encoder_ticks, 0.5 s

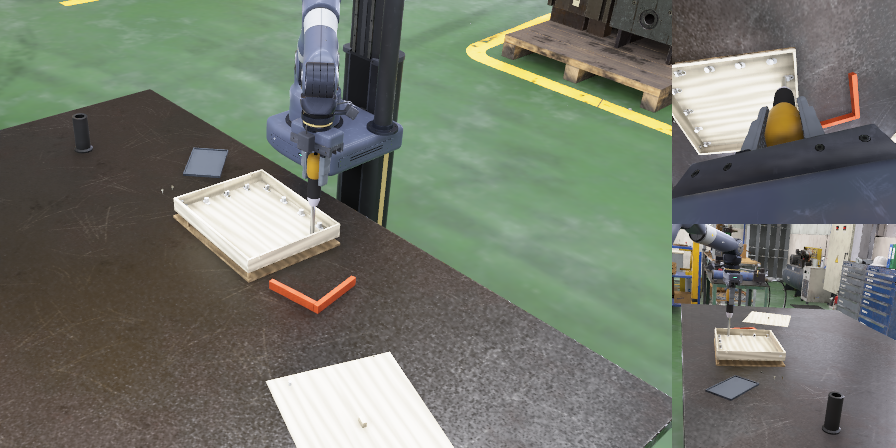R joints -48 44 57 0 78 -139, 437 414 185, 1 0 -100, -11 99 0, 36. Torso joints 430. Base. Camera 1514 1558 1062, -60 -59 -54, -73 68 5
1505,2553,2699,2048,2935,472,36,430,0,0,2048

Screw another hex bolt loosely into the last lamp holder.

1505,2558,2702,2048,2930,473,0,430,0,0,2048
